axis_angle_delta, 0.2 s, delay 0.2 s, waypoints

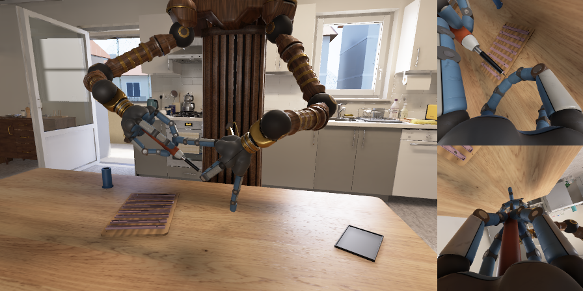R 639 -82 243, 2 79 -61, -40 56 72, 20, tips 0 -20 179, 20 -8 178, 8 20 176, -18 7 176. L 635 32 154, -16 -76 -63, -99 13 11, 0, tips 0 7 162, 140 0 163, 0 -8 162, -139 0 164. Base. Camera 1362 241 408, -96 -21 -20, -22 98 1

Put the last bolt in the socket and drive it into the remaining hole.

right position: -0.2 -0.5 0.3; rotation: -0.77 -0.49 0.41 0.2; gripper: 0.5; thumb: 0.1 2.8 -1.8; index: -4.1 1.0 -3.1; middle: -0.9 -3.9 -3.0; ring: 3.5 -0.9 -2.6
left position: 0.2 0.8 0.0; thumb: -0.1 0.0 0.0; index: 0.4 0.0 -0.3; middle: 0.0 0.0 0.0; ring: -0.4 0.0 -0.3
base: 0.0 0.0 0.0
